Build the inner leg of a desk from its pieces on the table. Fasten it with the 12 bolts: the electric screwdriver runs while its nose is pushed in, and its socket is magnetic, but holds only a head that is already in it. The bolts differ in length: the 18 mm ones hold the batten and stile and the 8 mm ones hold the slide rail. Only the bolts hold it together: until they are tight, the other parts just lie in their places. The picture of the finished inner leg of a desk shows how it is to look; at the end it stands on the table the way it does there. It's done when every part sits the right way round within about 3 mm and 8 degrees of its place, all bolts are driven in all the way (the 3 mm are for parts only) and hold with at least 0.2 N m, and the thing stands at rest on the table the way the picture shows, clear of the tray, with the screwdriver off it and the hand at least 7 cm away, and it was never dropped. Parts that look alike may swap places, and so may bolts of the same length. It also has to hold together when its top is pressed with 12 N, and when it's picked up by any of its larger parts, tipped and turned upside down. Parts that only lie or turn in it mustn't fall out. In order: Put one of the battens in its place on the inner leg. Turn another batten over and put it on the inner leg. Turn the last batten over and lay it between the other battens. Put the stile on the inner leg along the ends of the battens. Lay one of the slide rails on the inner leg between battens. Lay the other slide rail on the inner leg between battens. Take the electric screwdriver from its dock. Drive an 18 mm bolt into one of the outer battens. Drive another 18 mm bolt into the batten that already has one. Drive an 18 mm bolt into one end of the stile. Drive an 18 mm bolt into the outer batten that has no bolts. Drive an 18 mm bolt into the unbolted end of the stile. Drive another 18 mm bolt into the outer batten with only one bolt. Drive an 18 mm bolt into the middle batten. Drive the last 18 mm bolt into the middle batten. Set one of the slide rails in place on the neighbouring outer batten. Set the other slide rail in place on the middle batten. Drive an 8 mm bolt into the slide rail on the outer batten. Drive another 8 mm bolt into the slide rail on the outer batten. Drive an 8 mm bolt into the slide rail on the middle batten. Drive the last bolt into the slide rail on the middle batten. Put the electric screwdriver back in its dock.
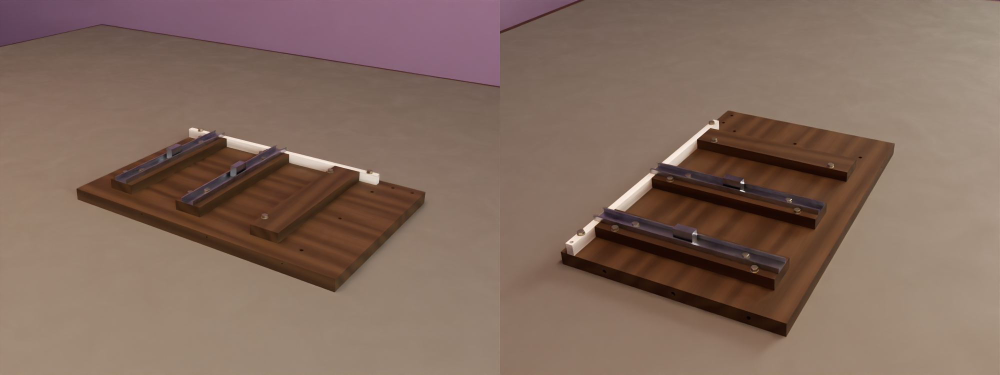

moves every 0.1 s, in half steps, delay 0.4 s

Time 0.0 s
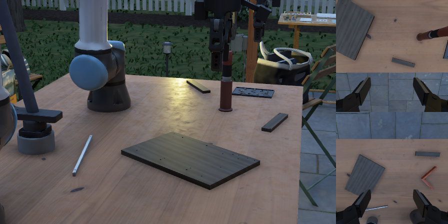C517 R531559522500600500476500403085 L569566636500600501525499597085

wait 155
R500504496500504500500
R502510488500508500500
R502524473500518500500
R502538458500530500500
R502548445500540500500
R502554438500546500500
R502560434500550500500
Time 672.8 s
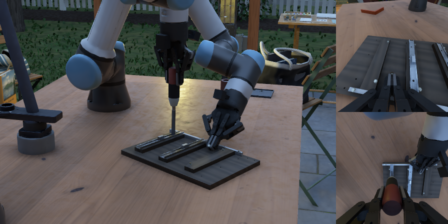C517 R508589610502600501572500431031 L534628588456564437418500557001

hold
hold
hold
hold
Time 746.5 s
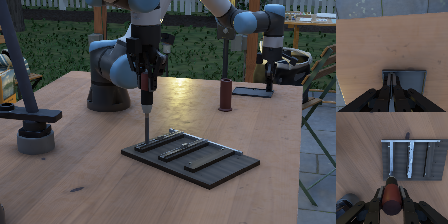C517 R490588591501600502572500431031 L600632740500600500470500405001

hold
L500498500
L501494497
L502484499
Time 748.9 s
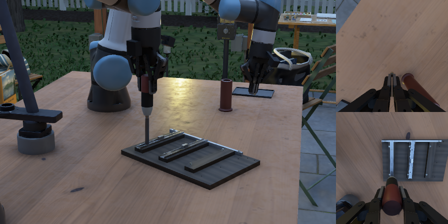C517 R491590591501600502572501431031 L574617681485598490409482462001

R499510498 L458496403486538502500
L461496404483538501500
L462494405483538501500
R500510500 L462494407483536501500
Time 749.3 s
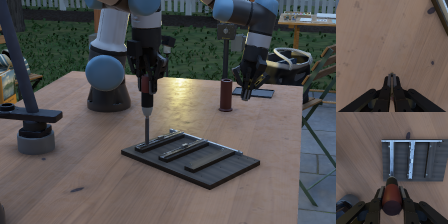C517 R491590591501600502572500431031 L565616659480597486403478492001

L462496405483536501500
L460498406482536499500
L458498407480536500500
L456498403480536500500
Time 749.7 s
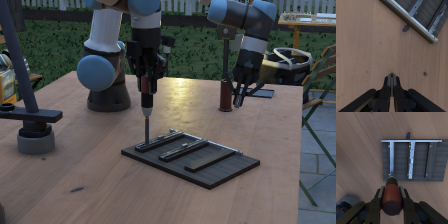C517 R490590591501600502572500431031 L556615638474595483405478523001

L456496402480536500500
L459494404480536498500
L458494403480536498500
R501508497 L463502414481530497500
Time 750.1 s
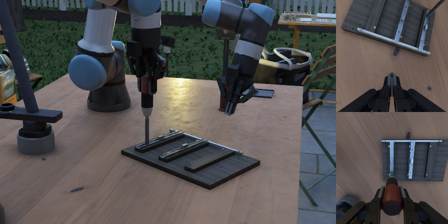C517 R490590591501600502572500431031 L547615618469593479415483550001

L471514432484522498500
R502502499 L478526455488514498500
R502496499 L483536477
R500496500 L486542487
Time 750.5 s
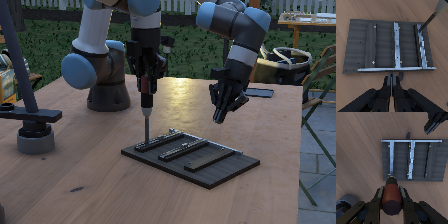C517 R490590591502600502572500431031 L538614597464590476432493573001

R500498500 L487546490498500501500
L491540493
L494532496
R502498499 L497520497
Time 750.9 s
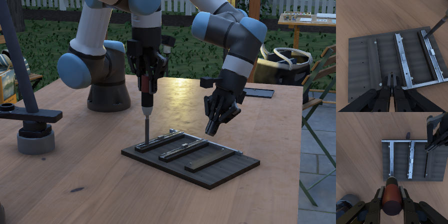C517 R491589591501600502572501431031 L532619586462589474442499581001

L497514499
L499508498
L500506500
hold
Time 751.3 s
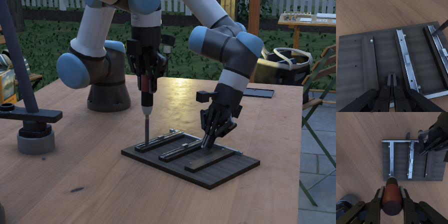C517 R490589591501600502572500431031 L530627584462588473442500581001

hold
hold
hold
hold
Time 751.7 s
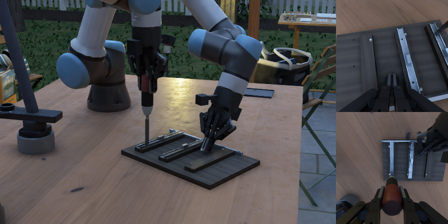C517 R491589591501600502572501431031 L530628584462588473442500581001

hold
hold
hold
hold
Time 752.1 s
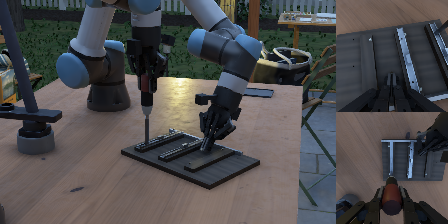C517 R491589591501600502572501431031 L530628584462588473442500581001

hold
hold
hold
hold
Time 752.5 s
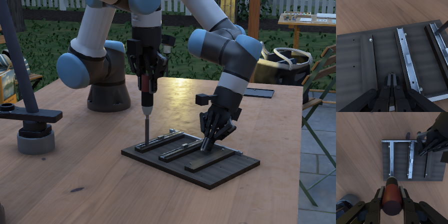C517 R491589591501600502572501431031 L530628584462588473442500581001

hold
hold
hold
hold
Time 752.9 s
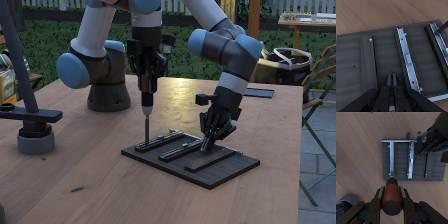C517 R491589591501600502572501431031 L530628584462588473442500581001

hold
hold
hold
hold
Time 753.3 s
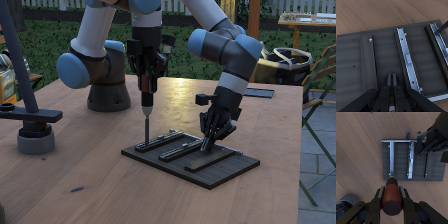C517 R491589591501600502572501431031 L530628584462588473442500581001

hold
hold
hold
hold
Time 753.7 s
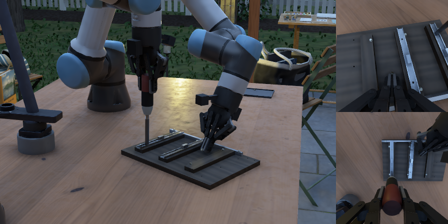C517 R491589591501600502572501431031 L530628584462588473442500581001

hold
hold
hold
hold
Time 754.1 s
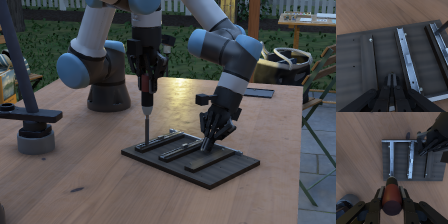C517 R491589591501600502572501431031 L530628584462588473442500581001

hold
hold
hold
hold
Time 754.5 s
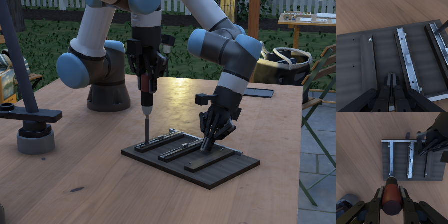C517 R491589591501600502572501431031 L530628584462588473442500581001

hold
hold
hold
hold
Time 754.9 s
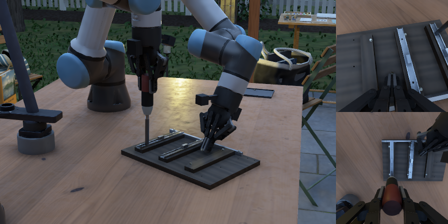C517 R491589591501600502572501431031 L530628584462588473442500581001

hold
hold
hold
hold
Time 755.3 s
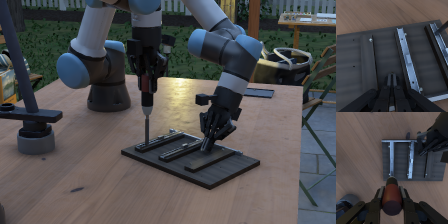C517 R491589591501600502572501431031 L530628584462588473442500581001

hold
hold
hold
hold
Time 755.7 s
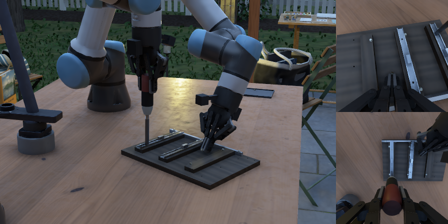C517 R491589591501600502572501431031 L530628584462588473442500581001

hold
hold
hold
hold
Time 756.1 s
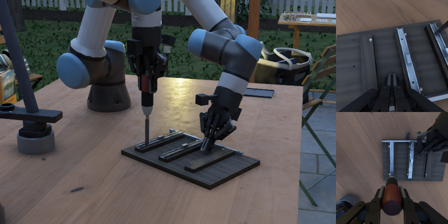C517 R491589591501600502572501431031 L530628584462588473442500581001

hold
hold
hold
hold
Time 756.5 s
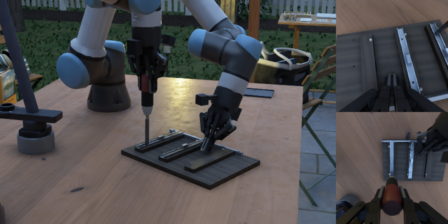C517 R491589591501600502572501431031 L530628584462588473442500581001

hold
hold
hold
hold
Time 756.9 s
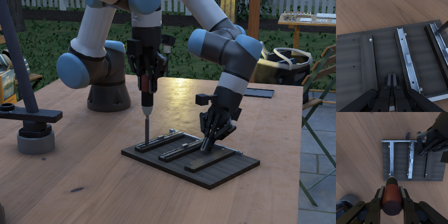C517 R491589591501600502572501431031 L530628584462588473442500581001

hold
hold
hold
hold
